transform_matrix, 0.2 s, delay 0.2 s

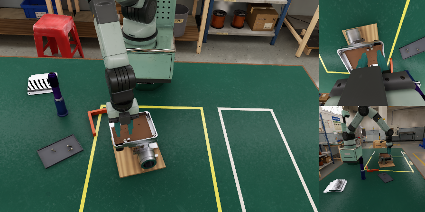R 492 -64 168, 0 0 -100, 27 -96 0, 30. Camera 1090 14 869, -72 4 -70, 1 100 5
matrix: 0.962 0.274 0.001 0.492 0.274 -0.962 0.003 -0.064 0.001 -0.003 -1.000 0.168; gripper: 0.030

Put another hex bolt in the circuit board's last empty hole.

matrix: 0.969 0.249 -0.001 0.492 0.249 -0.968 0.017 -0.068 0.004 -0.017 -1.000 0.175
